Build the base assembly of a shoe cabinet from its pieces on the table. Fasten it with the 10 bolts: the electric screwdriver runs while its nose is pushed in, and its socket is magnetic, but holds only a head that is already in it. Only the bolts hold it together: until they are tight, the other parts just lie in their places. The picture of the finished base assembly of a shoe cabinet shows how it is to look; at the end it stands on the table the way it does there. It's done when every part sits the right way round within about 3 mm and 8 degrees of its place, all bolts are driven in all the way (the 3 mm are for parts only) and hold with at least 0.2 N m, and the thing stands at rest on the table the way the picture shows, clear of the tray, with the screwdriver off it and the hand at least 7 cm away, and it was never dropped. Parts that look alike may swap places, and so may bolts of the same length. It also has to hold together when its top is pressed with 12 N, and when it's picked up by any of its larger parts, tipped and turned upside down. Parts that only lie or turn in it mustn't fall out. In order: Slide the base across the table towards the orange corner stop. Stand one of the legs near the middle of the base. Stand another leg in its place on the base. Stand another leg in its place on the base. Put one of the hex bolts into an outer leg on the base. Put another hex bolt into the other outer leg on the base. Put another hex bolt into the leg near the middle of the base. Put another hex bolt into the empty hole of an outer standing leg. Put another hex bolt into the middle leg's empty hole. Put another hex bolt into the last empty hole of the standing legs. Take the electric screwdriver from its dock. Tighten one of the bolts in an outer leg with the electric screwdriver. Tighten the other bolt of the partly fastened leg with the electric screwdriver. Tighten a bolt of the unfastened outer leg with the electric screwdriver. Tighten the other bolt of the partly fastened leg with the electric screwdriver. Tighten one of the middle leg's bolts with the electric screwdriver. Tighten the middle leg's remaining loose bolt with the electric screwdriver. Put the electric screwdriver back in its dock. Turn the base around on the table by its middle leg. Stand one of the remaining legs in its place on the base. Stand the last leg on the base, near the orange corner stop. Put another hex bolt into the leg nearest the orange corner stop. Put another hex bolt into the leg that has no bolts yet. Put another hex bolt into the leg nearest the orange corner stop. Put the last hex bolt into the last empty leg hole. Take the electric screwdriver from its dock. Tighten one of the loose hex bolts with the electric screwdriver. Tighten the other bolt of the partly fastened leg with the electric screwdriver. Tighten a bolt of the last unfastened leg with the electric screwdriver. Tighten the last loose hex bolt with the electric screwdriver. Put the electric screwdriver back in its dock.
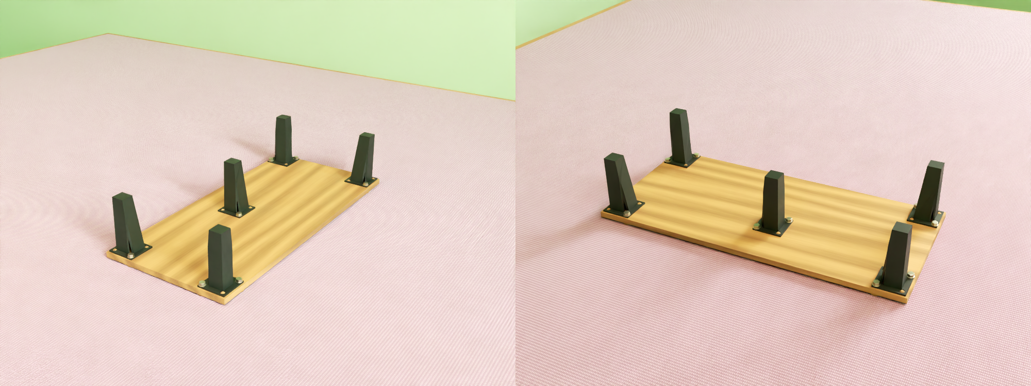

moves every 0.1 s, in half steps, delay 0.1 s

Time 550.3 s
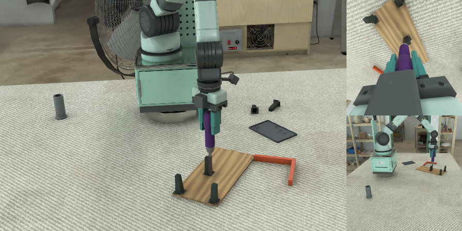C524 R515665586500600500432500573035e511551646

hold
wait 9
R500502500
hold
R500504500
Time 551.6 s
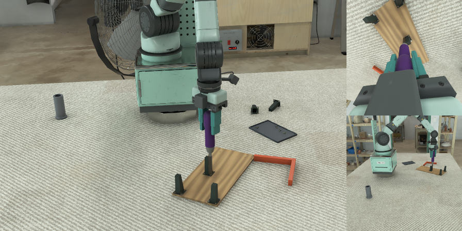C524 R515665586500600500432500573035e511551646

R500506500
R500508500
hold
R500508500
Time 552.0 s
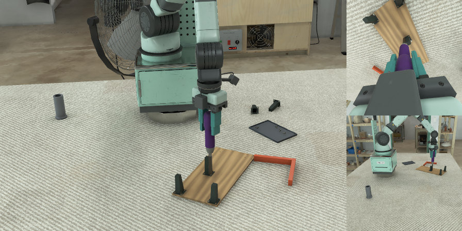C524 R515666586500600500432500573035e511551645

hold
R500508500
R500510502
hold
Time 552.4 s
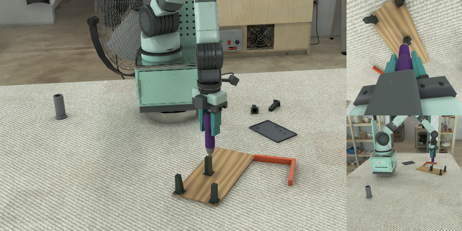C524 R515666586500600500432500573035e511551645

hold
R500508500
hold
hold
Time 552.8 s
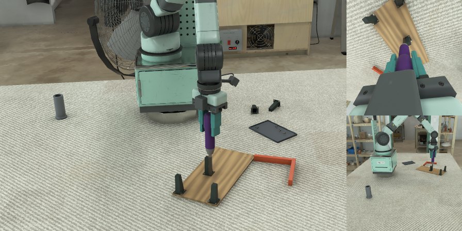C524 R515667586500600500432500573035e511552645

hold
hold
hold
hold
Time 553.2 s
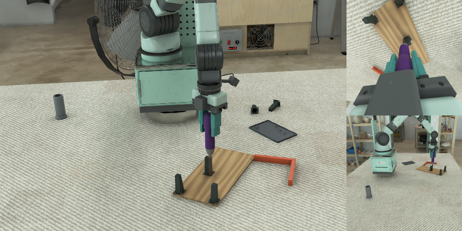C524 R515667586500600500432500573035e511552645

hold
hold
hold
hold
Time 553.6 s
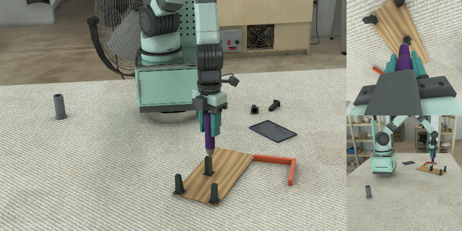C524 R515667586500600500432500573035e511552645

R500506502
R500508502
hold
hold
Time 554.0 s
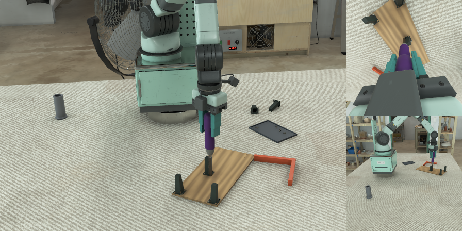C524 R515667586500600500432500573035e511552645

R500508502
hold
hold
R500508500
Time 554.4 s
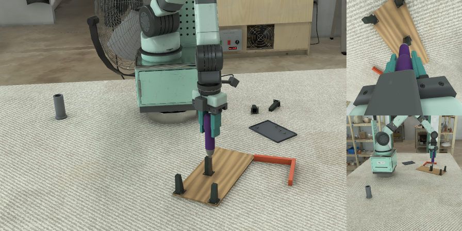C524 R515667586500600499432500573035e511552645

hold
hold
hold
hold
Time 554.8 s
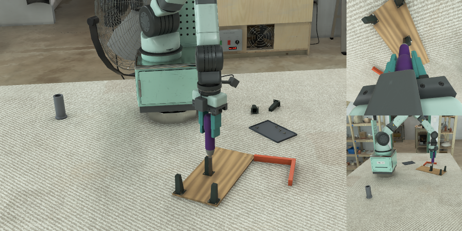C524 R515668586500600500432500573035e512552644

hold
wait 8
R500504502
R500498502
R503496493506500501500
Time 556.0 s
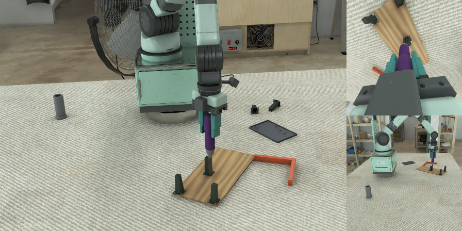C524 R515667586500600500432500573035e512552645

R511500472521500506500
R515502452533500508500
R516506446535500511500
R516508450531500508500
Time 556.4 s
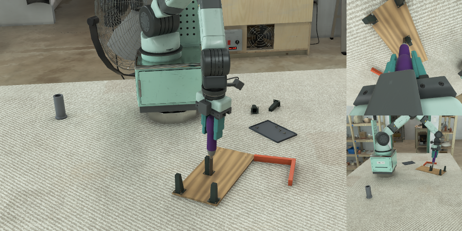C524 R517667581495599514432486572035e514561638

R514512456529500508500
R512510459525500507500
R507506473519500506500
R502498490512500502500
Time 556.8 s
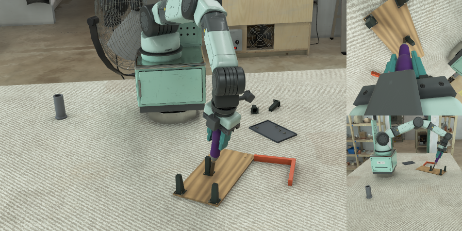C524 R520669572489593536433467566035e513584626

R501488496506500501500
R503478494
R503482494
R500490498
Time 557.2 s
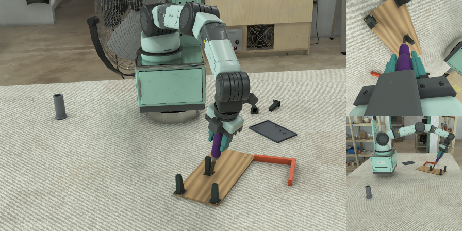C524 R520667570488590541433462564035e511592623

hold
hold
hold
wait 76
R500494498
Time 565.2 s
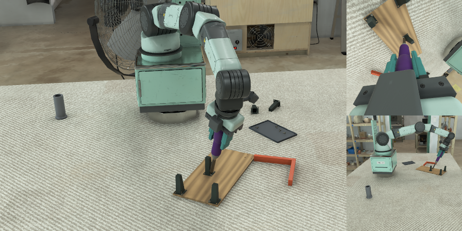C524 R520666570488590541433462564035e511592623

R501486494
R504466491
R507446487
R514430499498498498500
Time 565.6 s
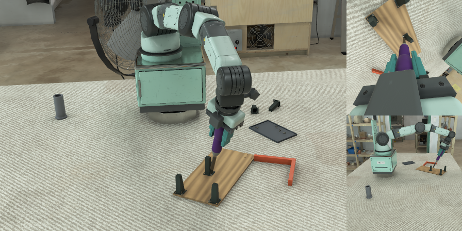C524 R521662568488590541433462564035e510592623

R520424522494494497500
R526422548491492496500
R520428565489490494500
R512430576485492491500
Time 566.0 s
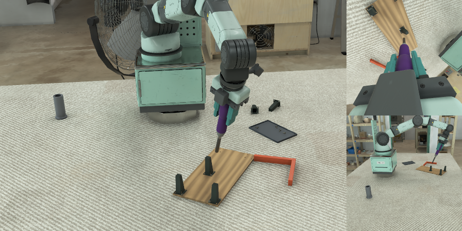C524 R525647574488593536430467563035e513578628

R501432582481494490500
R479450579479498492500
R456470573476504489500
R439508556474510489500
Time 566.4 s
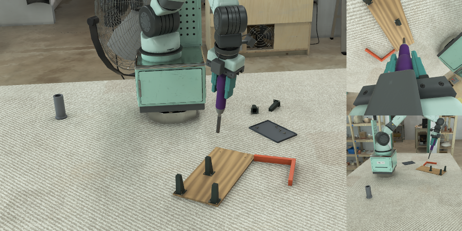C524 R523636590494597522426481565035e512549648

R432548538473512493500
R446584518476510496500
R465602504482506497500
R485598491488504498500
